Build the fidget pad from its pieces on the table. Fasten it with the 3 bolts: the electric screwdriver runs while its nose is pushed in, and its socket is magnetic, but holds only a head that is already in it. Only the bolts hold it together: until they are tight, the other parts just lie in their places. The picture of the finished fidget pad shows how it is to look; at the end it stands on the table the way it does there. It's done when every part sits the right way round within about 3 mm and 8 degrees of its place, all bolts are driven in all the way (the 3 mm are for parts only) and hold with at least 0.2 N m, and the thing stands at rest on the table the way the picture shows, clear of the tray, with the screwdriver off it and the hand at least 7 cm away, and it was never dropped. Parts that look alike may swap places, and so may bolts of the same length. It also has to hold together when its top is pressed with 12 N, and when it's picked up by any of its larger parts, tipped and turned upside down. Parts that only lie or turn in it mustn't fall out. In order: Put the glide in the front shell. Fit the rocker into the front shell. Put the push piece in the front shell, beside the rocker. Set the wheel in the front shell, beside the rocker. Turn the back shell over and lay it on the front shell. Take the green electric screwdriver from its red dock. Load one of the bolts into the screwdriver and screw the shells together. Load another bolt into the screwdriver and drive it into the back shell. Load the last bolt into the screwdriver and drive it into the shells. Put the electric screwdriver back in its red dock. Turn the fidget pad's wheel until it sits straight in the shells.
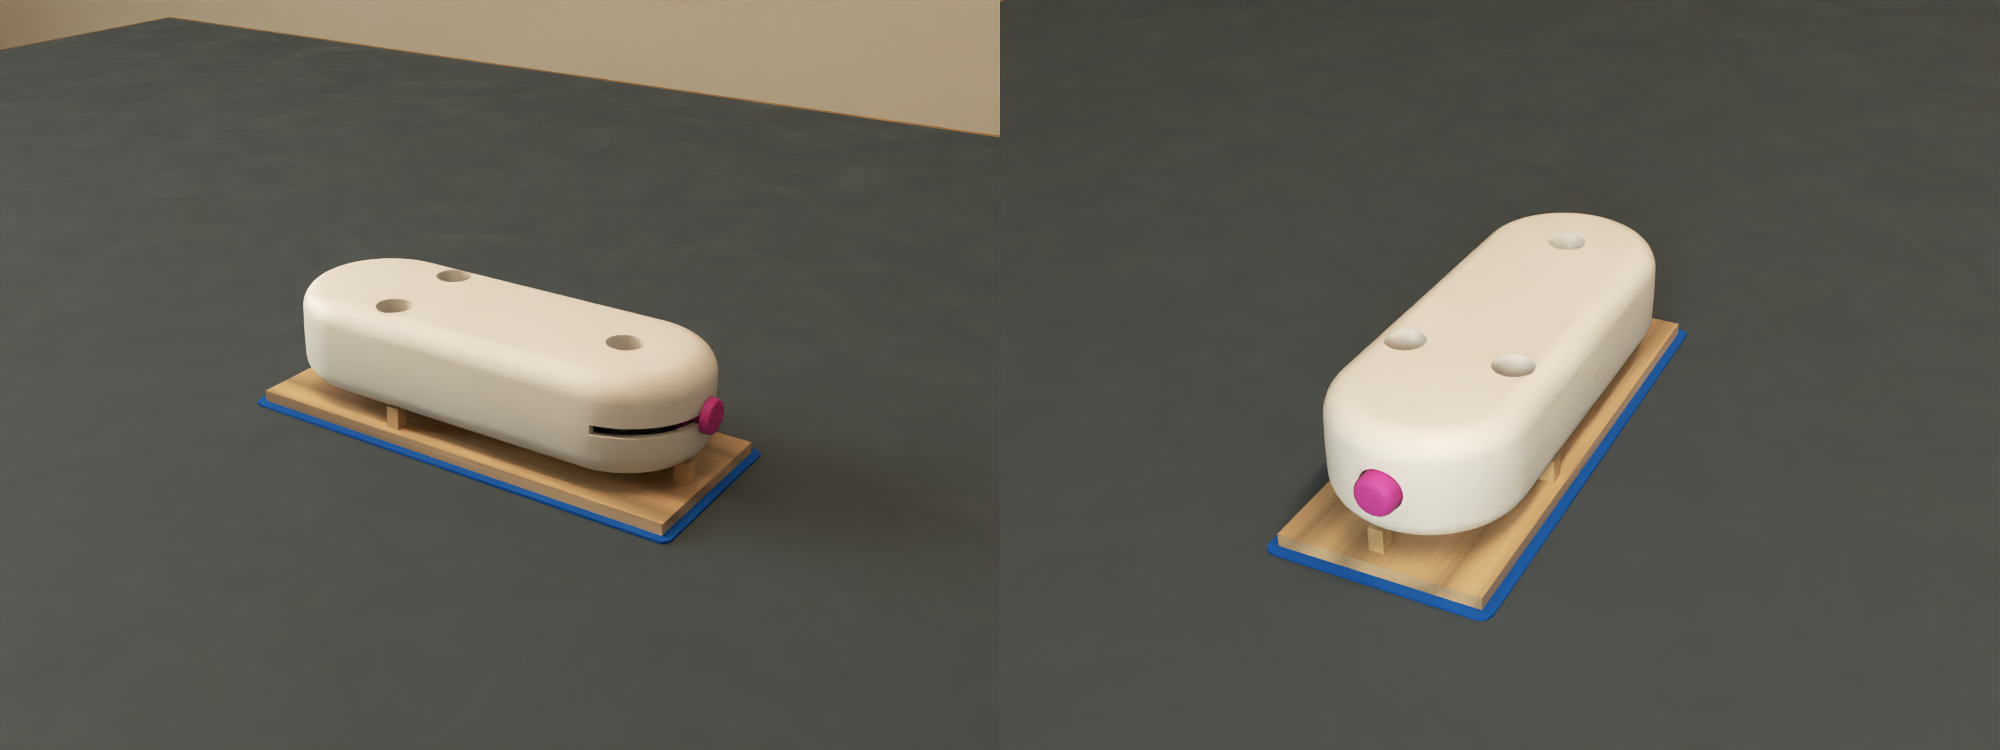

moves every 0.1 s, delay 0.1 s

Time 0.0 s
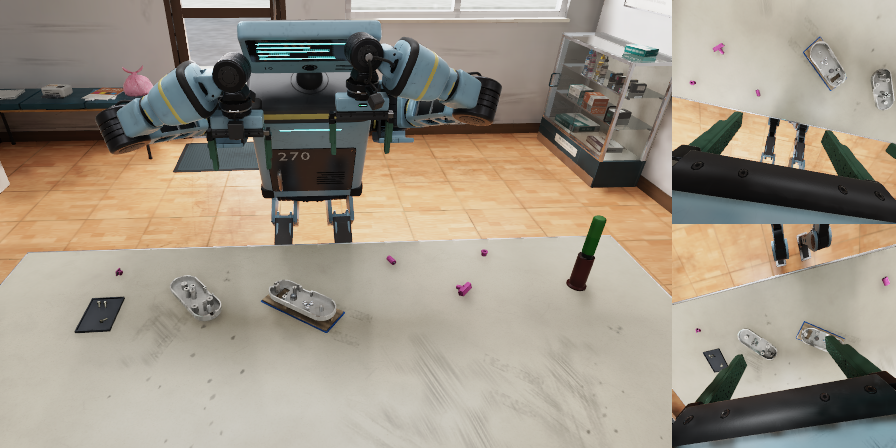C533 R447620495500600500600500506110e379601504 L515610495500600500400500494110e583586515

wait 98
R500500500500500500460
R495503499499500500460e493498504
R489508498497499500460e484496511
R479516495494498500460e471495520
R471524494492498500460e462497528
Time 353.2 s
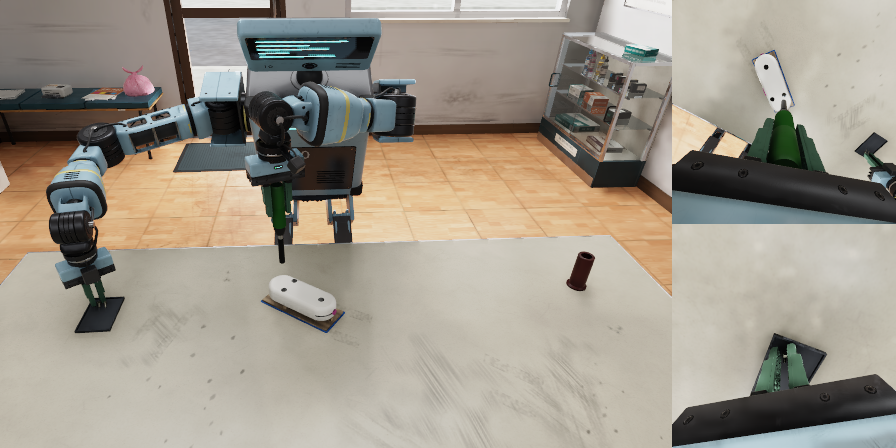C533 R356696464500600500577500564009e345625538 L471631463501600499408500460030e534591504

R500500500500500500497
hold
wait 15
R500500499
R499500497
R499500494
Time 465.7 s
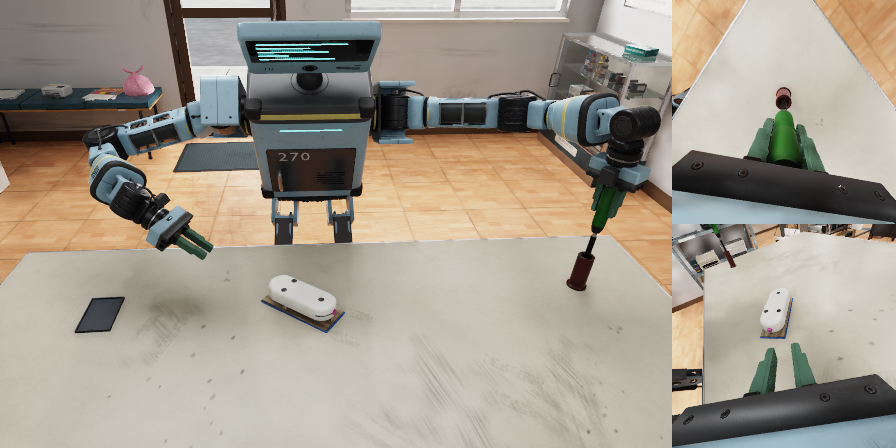C533 R426666474583550475472500404021e340632554 L659644485501600501555500417030e621605550

L500524501
L500525499
L499521498
L499516499
L500508500
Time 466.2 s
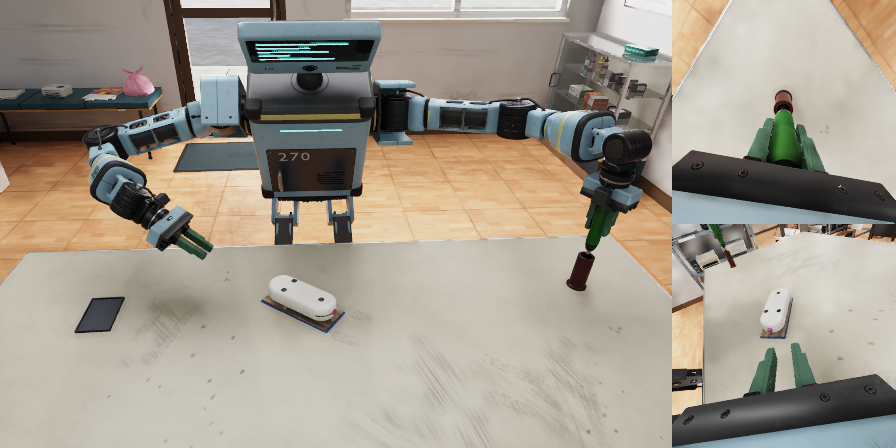C533 R426666474583550475472500404021e340632554 L659657484501600501555500417030e622610552

hold
L500499500
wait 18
L500500501
hold
L500501501
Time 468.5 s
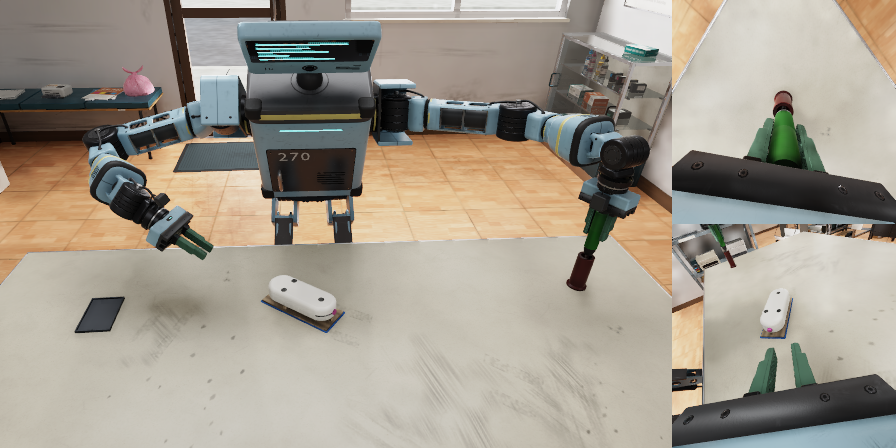C533 R426666474583550475472500404021e340632554 L659659484501600501555500417030e623611552

L499503501
L499504501
L500504501
L500503501
L500504500
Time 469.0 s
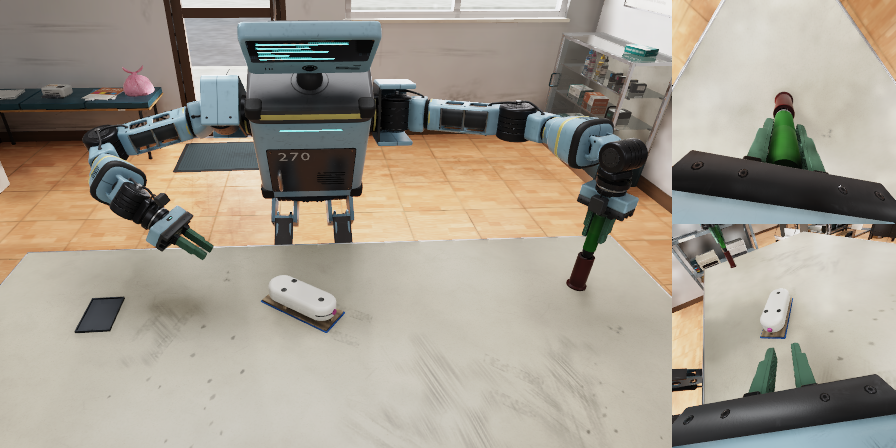C533 R426666474583550475472500404021e340632554 L659661485501600501555500417030e623612553

L500504500
L500504500
L500503500
L501503500
L501502501
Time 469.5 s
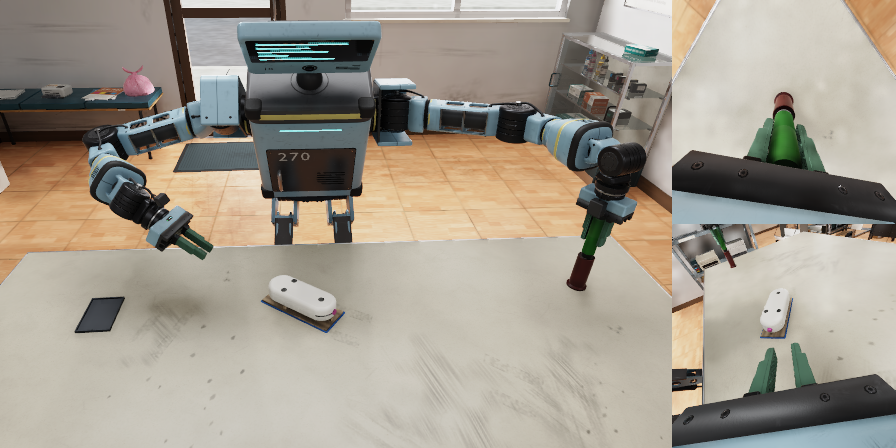C533 R426666474583550475472500404021e340632554 L658664485501600500555500417030e623613553

L500499500500500500500
hold
hold
hold
hold
hold
hold
hold
hold
hold
hold
hold
L501499500500500499500
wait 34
L501500501500500499518
hold
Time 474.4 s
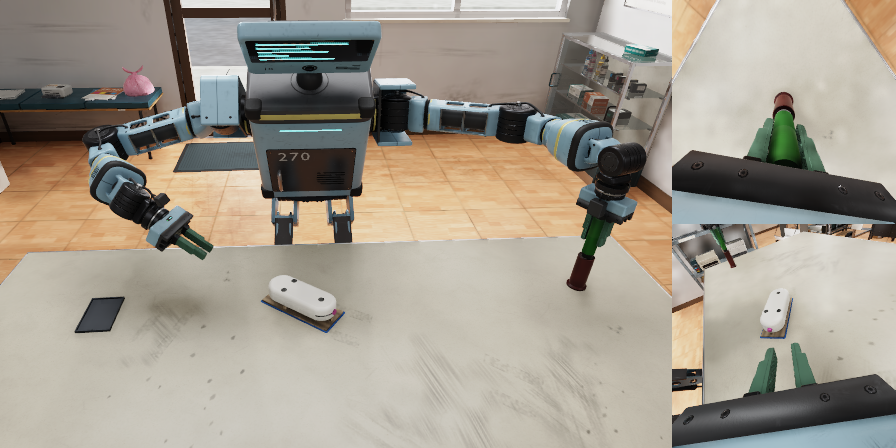C533 R426666474583550475472500404021e340632554 L659663485501600501555500417030e623613553

hold
hold
hold
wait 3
L499499500
L499494500
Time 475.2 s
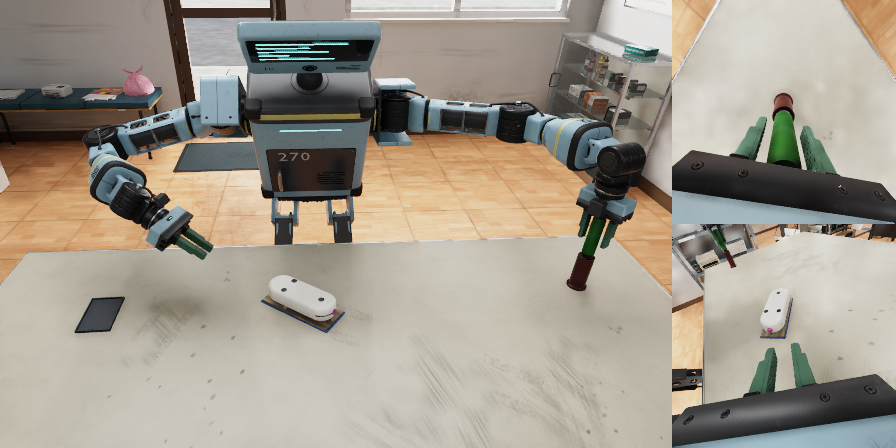C533 R426666474583550475472500404021e340632554 L659663485501600500555500417048e623613553

L499487500
L499480500
L499473501
L500470501
L500469500
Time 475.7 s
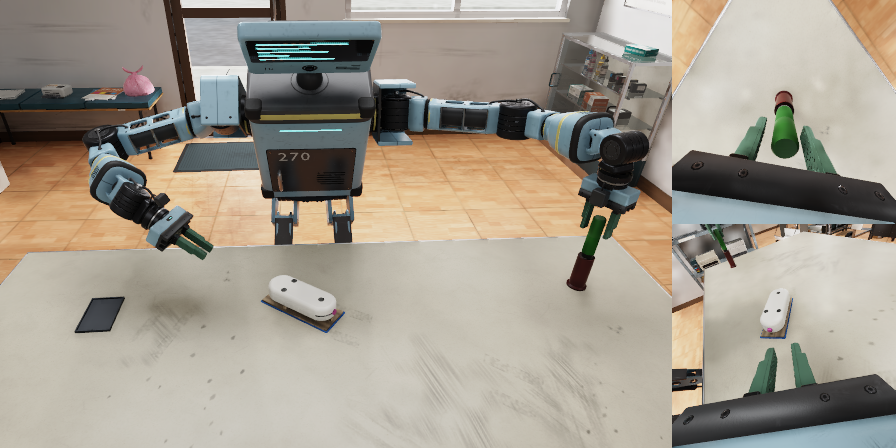C533 R426666474583550475472500404021e340632554 L658655485501600500555500417048e623610553

L496472499500501500500
L489478498499504501460
L479487495496509502500
L468497493493513503500
L459504492491516504500
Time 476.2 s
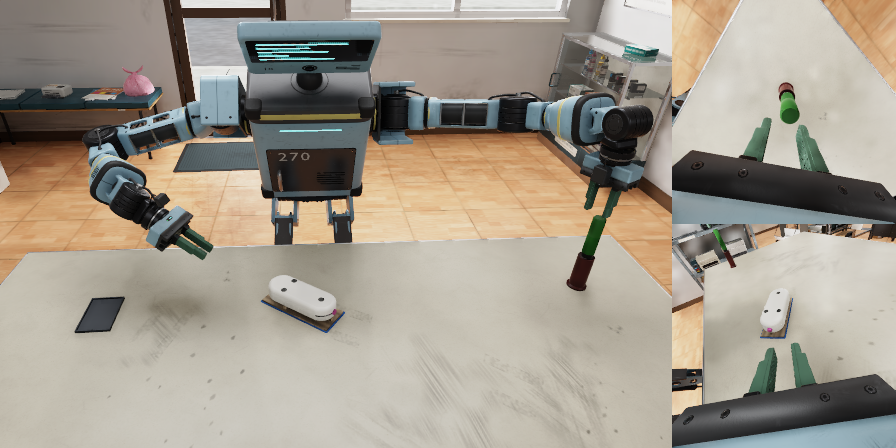C533 R426666474583550475472500404021e340632554 L653642484500600497549498413028e623607553

L453506490490518504500e507506523
L450506489489519503500
L449508489488519503500
L449511489488520503500
L450511489487520502500
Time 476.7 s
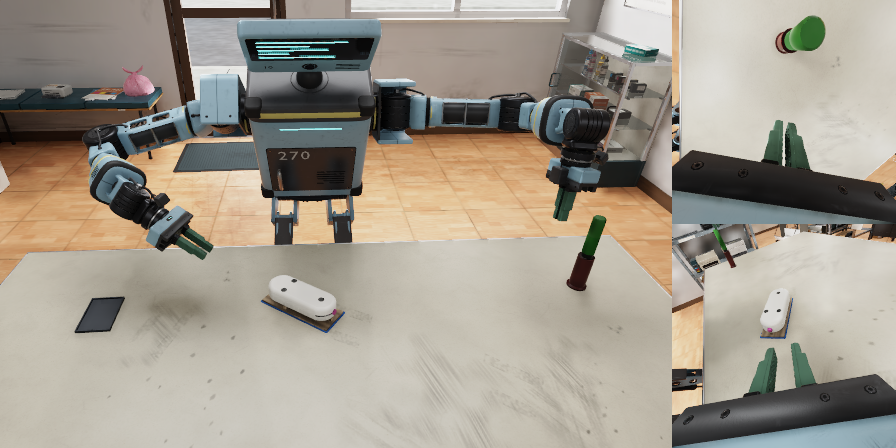C533 R426666474583550475472500404021e340632554 L629645479491598480519482404005e626611564

L450511489487519501500
L451511489487518500500
L452510489486518499500
L453509489486518499500
L452508489485517498500
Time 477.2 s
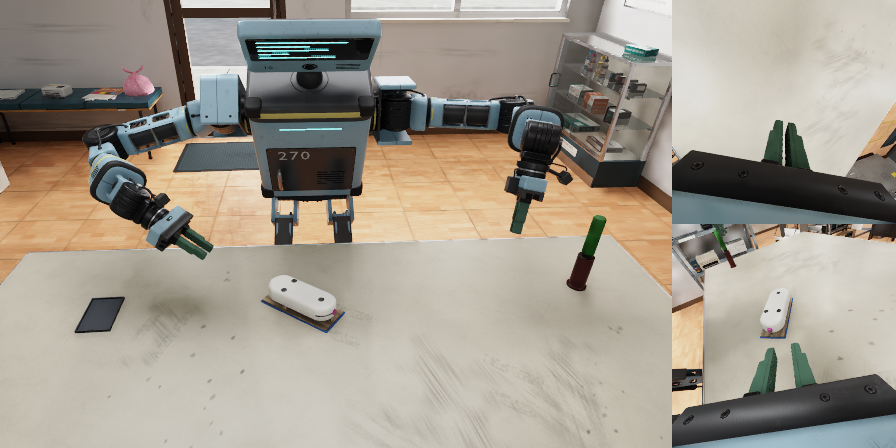C533 R426666474583550475472500404021e340632554 L603651473481591462486460410005e627614569

L451507489485517498500
L451507489485517497500e499500493
L451510489485516496500
L450510489484516495500
L451511491484515495500
